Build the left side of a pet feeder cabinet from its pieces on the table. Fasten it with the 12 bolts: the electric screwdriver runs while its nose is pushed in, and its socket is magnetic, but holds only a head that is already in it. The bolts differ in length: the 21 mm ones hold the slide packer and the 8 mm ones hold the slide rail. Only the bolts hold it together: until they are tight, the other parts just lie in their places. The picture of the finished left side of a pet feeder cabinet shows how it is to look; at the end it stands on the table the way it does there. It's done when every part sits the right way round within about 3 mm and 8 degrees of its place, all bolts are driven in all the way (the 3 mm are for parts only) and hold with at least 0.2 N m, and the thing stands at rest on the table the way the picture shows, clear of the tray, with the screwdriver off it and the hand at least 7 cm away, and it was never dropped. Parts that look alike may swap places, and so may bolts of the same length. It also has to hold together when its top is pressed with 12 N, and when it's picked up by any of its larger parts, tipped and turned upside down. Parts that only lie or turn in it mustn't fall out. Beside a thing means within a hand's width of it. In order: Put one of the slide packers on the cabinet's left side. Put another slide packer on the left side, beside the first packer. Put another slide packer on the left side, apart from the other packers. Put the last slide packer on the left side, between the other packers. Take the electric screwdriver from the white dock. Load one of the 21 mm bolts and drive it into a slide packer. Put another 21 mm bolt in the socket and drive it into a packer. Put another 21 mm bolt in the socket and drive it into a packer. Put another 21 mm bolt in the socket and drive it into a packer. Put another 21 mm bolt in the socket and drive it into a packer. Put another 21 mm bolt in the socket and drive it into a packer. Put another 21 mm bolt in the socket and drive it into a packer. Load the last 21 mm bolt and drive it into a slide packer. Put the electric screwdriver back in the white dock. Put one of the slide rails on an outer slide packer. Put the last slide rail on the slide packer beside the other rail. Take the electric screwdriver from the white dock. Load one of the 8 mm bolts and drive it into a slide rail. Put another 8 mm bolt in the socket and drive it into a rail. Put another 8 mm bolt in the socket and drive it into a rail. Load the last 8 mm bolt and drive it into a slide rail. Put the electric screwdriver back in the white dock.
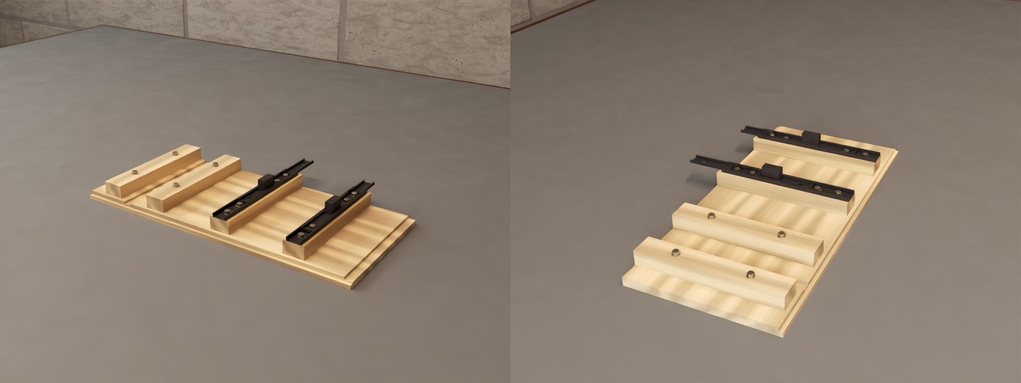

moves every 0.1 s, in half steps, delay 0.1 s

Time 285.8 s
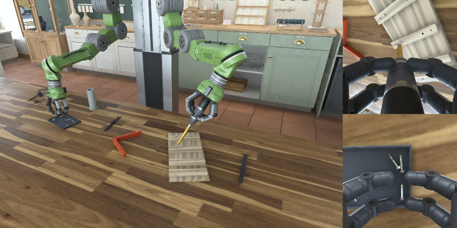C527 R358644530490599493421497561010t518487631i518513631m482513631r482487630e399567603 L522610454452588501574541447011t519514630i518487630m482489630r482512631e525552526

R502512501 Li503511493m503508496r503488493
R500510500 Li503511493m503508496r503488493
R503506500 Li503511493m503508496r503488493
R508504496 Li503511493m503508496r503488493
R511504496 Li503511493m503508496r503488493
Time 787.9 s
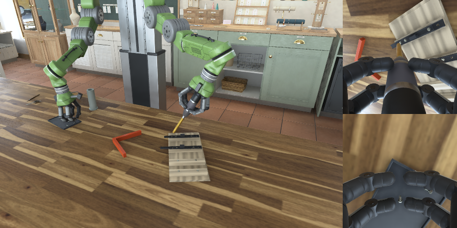C527 R381646519513599496487497401009t518487631i518513631m482513631r482487630e384557590 L517610469454588511574545450015t519516630i518485631m482490630r482512630e508542529

R500512503 Li501514490m501505497r501492496
R499508504 Li501514490m501505497r501492496
R499506504 Li501514490m501505497r501492496
Rm500501501r500500501 Li501514490m501505497r501492496
L499496502i501514490m501505497r501492496
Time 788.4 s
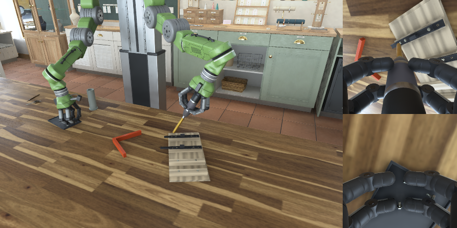C527 R381648518514599495487497401009t518487631i518513631m482512630r482487630e384557590 L517610470454588511574545450015t519516630i518485631m482490630r482512630e508542529

Rt500502500i500498500m500499501r500501501 Li501514490m501505497r501492496
Rt500502499i500498499m500499500r500501500 Li501514490m501505497r501492496
Rt500504498i500495497m500496498r500504498 Li501514490m501505497r501492496
R499504504t500504498i500494497m500495498r500505498 Li501514490m501505497r501492496
Rt500502499i500497499m500497500r500503500 Li501514490m501505497r501492496
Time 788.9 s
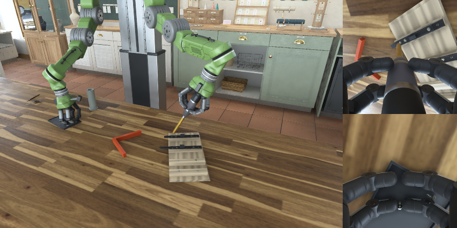C527 R381648519514599495487497401001t518491629i518508628m482509628r482491628e384558590 L517610469454588511574545450015t519516630i518485631m482490630r482512630e508542529

Rt500502499i500497499m500497500r500503500 Li501514490m501505497r501492496
Rt500501500i500499500r500501501 Li501514490m501505497r501492496
Rt500502500i500497500m500498500r500502500 Li501514490m501505497r501492496
Rm500498500r500502500 Li501514490m501505497r501492496
Rt500503499i500497499m500497499r500503499 Li501514490m501505497r501492496
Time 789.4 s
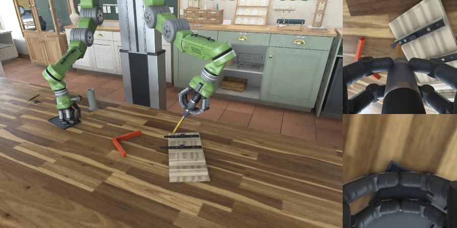C527 R381648518514599495487497401000t518493629i518506629m482507628r482492628e384558590 L517610469454588511574545450015t519516630i518485631m482490630r482512630e508542529

Ri500497498r500504499 Li501514490m501505497r501492496
Ri500496498m500496499 Li501514490m501505497r501492496
Li501514490m501505497r501492496
Li501514490m501505497r501492496
Li501514490m501505497r501492496
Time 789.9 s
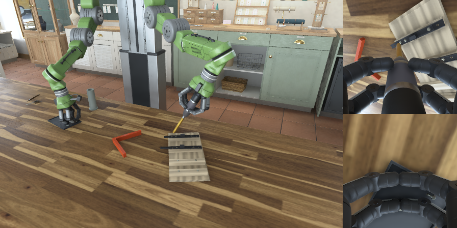C527 R381648518514599495487497401000t518493629i518506629m482507628r482493628e384558590 L517610469454588511574545450015t519516630i518485631m482490630r482512630e508542529

Li501514490m501505497r501492496
Li501514490m501505497r501492496
R499498504 Li501514490m501505497r501492496
R499494504 Li501514490m501505497r501492496
R499490502 Li501514490m501505497r501492496
R499484502 Li501514490m501505497r501492496
R499482504 Li501514490m501505497r501492496
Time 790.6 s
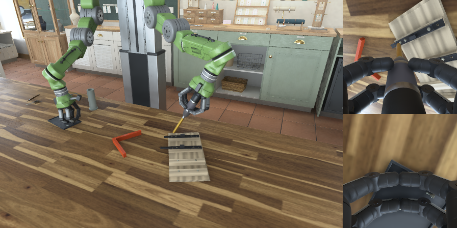C527 R381647518514599495487497401000t518493629i518506629m482507629r482493629e384557590 L517610469454588511574545450015t519516630i518485631m482490630r482512630e508542529

R499478504 Li501514489m501505497r501492496
R500474503 Li501514489m501505497r501492496
R500474503 Li501514489m501505497r501492496
R502478501 Li501514489m501505497r501492496
R500484500 Li501514489m501505497r501492496
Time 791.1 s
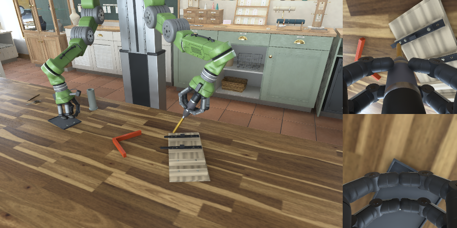C527 R381641519514599495487497401000t518493629i518506629m482507629r482493629e384556592 L517610469454588511574545450015t519516630i518485631m482490630r482512630e508542529

Li501514489m501505497r501492496
Li501514489m501505497r501492496
Li501514489m501505497r501492496
Li501514489m501505497r501492496
Li501514489m501505497r501492496
Li501514489m501505497r501492496
Li501514489m501505497r501492496
Li501514489m501505497r501492496
Li501514489m501505497r501492496
Li501514489m501505497r501492496
Li501514489m501505497r501492496
Li501514489m501505497r501492496
Li501514489m501505497r501492496
Li501514489m501505497r501492496
Li501514489m501505497r501492496
Li501514489m501505497r501492496
Li501514489m501505497r501492496
Li501514489m501505497r501492496
Li501514489m501505497r501492496
Li501514489m501505497r501492496
Li501514489m501505497r501492496
Li501514489m501505497r501492496
Li501514489m501505497r501492496
Li501514489m501505497r501492496
Li501514489m501505497r501492496
Li501514489m501505497r501492496
Li501514489m501505497r501492496
Li501514489m501505497r501492496
Li501514489m501505497r501492496
Li501514489m501505497r501492496
Li501514489m501505497r501492496
Li501514489m501505497r501492496
Li501514489m501505497r501492496
Li501514489m501505497r501492496
Li501514489m501505497r501492496
Li501514489m501505497r501492496
Li501514489m501505497r501492496
Li501514489m501505497r501492496
R500496503497496500500 L493494502i501514489m501505497r501492496
R503494500494490498500 L485492503501500498500i501514489m501505497r501492496
R508492496487480497500 L469490504504498498500i501514489m501505497r501492496
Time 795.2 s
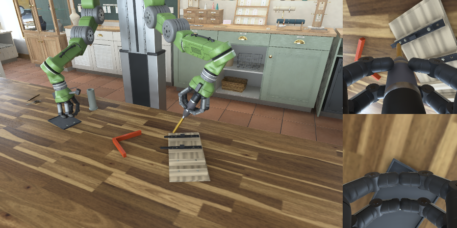C527 R381640519514599495488496401000t518493629i518506629m482507629r482493629e384556592 L516610469454588511574545450015t519516630i518485631m482490630r482512630e508542529

R512488494482470496500 L456486504504498498500i501514489m501505497r501492496
R516486492475460496500 L439484503505498497500i501514489m501505497r501492496
R519484489470450496500 L426480503507498495500i501514489m501505497r501492496
R521484486461440497500 L411478503509496495500i501514489m501505497r501492496
R522482482454434500500 L401476503509496495500i501514489m501505497r501492496
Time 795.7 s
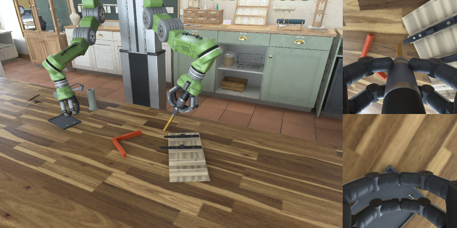C527 R385637515522596481522476405000t518493629i518506629m482507629r482493629e386558599 L502607469457589515577544454015t519516630i518485630m482490630r482512630e498541532

R523482480451432504500 L397476505512496494500i501514489m501505497r501492496
R523484480450434509500 L397476505512496494500i501514489m501505497r501492496
R521486476447434512500 L395476504511496493500i501514490m501505498r501492497
R520490475446436513500 L394474503511496493500i501514490m501505498r501492497
R518490471444438517500 L395474504509496495500i501514489m501505497r501492496
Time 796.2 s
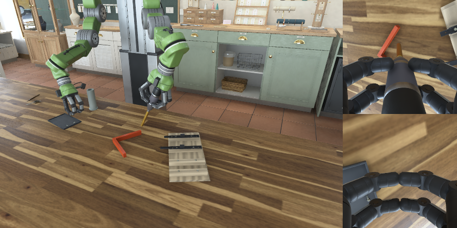C527 R391633508535584458570447452000t518493629i518506629m482507629r482493629e387563606 L475602470463590522581543461015t518516630i518485630m482490630r482512630e486538533

R518492468443440521500 L394476505509496495500t500494496i501514490m501505497r501492496
R519492466442444525500 L394478505511496493500i501514490m501505497r501492496
R519490464441446527500 L394476503511496493500i501514490m501505497r501492496
R518488461439450528500 L395474501509496495500i501514490m501505497r501492496e456482475
R517488460441454530500e497518490 L396476502509494495500i501514490m501505497r501492496e454490474
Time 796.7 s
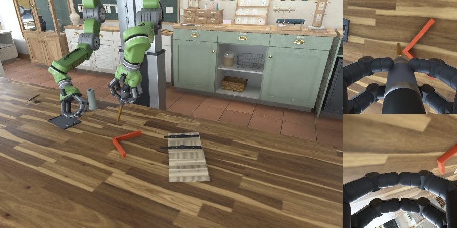C527 R396630498546566440588457520000t518493629i518506629m482507629r482493629e387569607 L448596471468590529585541468015t519516630i518485630m482490630r482512630e474532530

R516488464446462529500 L395476504511494493500i501514490m501505497r501492496
R514484466453470527500 L395474504509496492500i501514490m501505497r501492496e446482468
R513494477464478520500e497504485 L401480506508496493500i501514490m501505497r501492496
R509494482473484515500 L409480505508496493500i501514490m501505497r501492496e451488472
R504490488481490511500e497488488 L425478502505496497500i501514490m501505497r501492496
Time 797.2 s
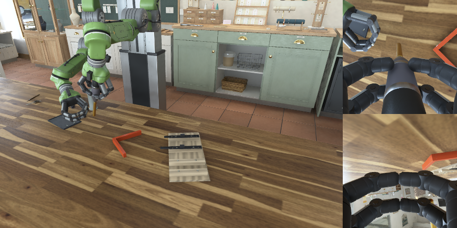C527 R400627488552550431583492556000t518493629i518506629m482507629r482493629e386571604 L422591471473589535589537475015t519516630i518486630m482490630r482512630e461528523

R503500500491494505500 L442492505505498497500i501514490m501505497r501492496e465498477
R501492498e498490493 L456484501501498498500i501514490m501505497r501492496
L471494505502498497500i501514490m501505497r501492496
L483490502i501514490m501505497r501492496
Li501514490m501505497r501492496
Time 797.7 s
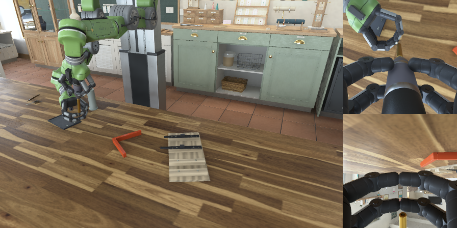C527 R400627487553548429581498559000t518493629i518506629m482507629r482493629e386571604 L409589472475589539591535478015t519516630i518486630m482490630r482512630e455526519

L500496503i501514490m501505497r501492496
Li501514490m501504497r501492496
Li501514490m501504497r501492496
Li501514490m501505497r501492495
Li501514491m501505498r501492496
Li501514491m501505498r501492496
Li501514491m501504498r501492496
Li501513490m501504497r501492495
Li501513490m501504497r501492495
Li501513490m501504497r501492495
Li501513491m501505498r501492496
Li501513491m501505498r501492496
Li501513491m501505498r501492496
Li501513491m501504498r501492496
Li501513490m501504497r501492495
Li501513490m501505497r501492495
Li501513491m501505498r501492496
Li501513491m501505498r501492496
L500498503499502502500t500495497i501513491m501504498r501493496
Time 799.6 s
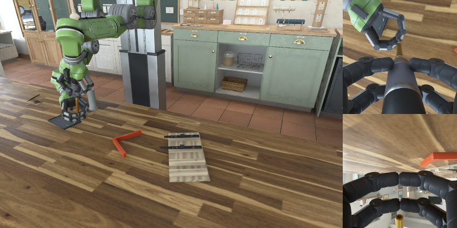C527 R400627487553548430581498559000t518493629i518506629m482507629r482493629e386571604 L409589472475589538591535478015t519516630i518486630m482490630r482512630e455526519

L500498503498508503500i501512491m501503498r501494496
L500498503495514506500i501511492m501502498r501494496e498512496
L499496502494522511500i501511493m501502499r501494497
L499496502493526512500i501511493m501502499r501494497e498518496
Re499492494 L500492500491528511500i501511493m501502499r501495497
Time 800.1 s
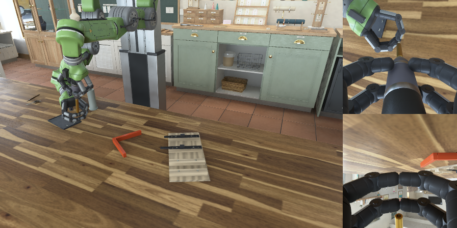C527 R400627487552548429581498559000t518493629i518506629m482507629r482493629e386572604 L409589472474589539584540464015t519516630i518486630m482490630r482512630e455529519

L500498503491528511500t500496498i501510493m501502499r501495497
L499496502493524509500i501510493m501502499r501495497
L499500504495516506500i501510493m502501499r501495497
Li501510493m502501499r502495497
L500496503499502502500i501510493m502501499r502495497
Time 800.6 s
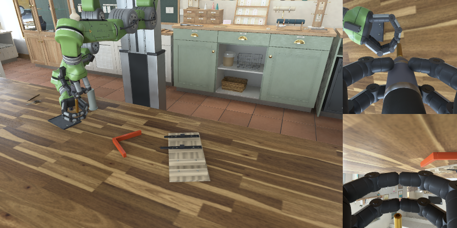C527 R400627487553548429581498559000t518493629i518506629m482507629r482493629e386571604 L408589472475589538574543448015t519516630i518486630m482490630r482512630e455530519

Li501510493m502501499r502495497
Li501510493m502501499r502495497
Li501510493m502501499r502495497
Li501510493m502501499r502495497
Li501510493m502501499r502495497
Li501510493m502502499r502495497
Li501510493m502502499r502495497
Li501510493m502501499r502495497
Li501510493m502501499r502495497
Li501510493m502501499r502495497
Li501510493m502501499r502495497
Li501510493m502501499r502495497
Li501510494m502501500r502495497
Li501510494m502502500r502495497
Li501510494m502502500r502495497
Li501510493m502501499r502495497
Li501510493m502501499r502495497
Li501510493m502501499r502494497
Li501510494m502501500r502495497
R500496500 Li501510494m502501500r502495497
R500494497 Li501510494m502501500r502495497
R499490494 Li501510493m502501499r502494496
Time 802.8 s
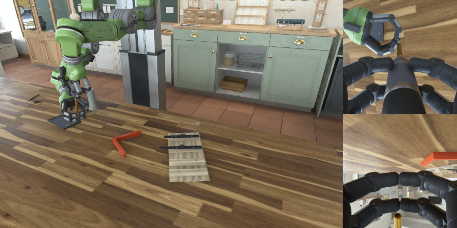C527 R400627486552548429581498559000t518493629i518506629m482507629r482493629e386571603 L408589472475589538573543448015t519516630i518486630m482490630r482512630e455530519

R501490493 Li501510494m502501499r502494497
R502488494 Li501510494m502501499r502494497
R502488497 Li502510494m502501500r502495497
R504488498 Li502510494m502501500r502495497
R503490500 Li502510494m502501500r502494497
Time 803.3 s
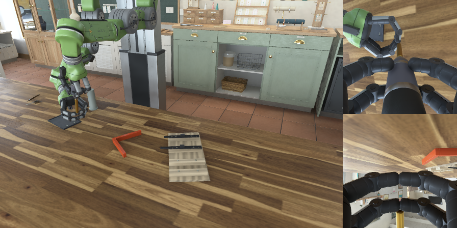C527 R400624485552548430581498559000t518493629i518506629m482507629r482493629e386570602 L408589472475589538573543448015t519516630i518486630m482490630r482512630e455530519

R503494500 Li502510493m502501499r502494496
R502496501 Li502510494m502501499r502494497
Li502510493m502501499r502494496
R500496503 Li502510494m502501500r502494497
Li502510494m502501500r502494497
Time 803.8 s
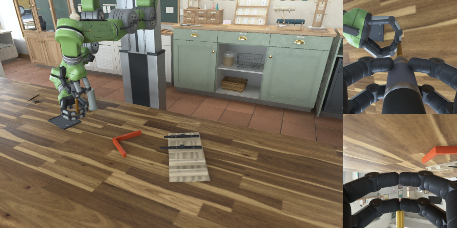C527 R401624484553548430581498559000t518493629i518506629m482506629r482493629e386570602 L409589472475589538573543448015t519516630i518486630m482490630r482512630e455530519

R500494503 Li502510494m502502500r502494497
Li502510494m502502499r502494497
R500496500 Li502510494m502501499r502494497
Li502510494m502501499r502494497
R500498500 Li502510494m502501499r502494497
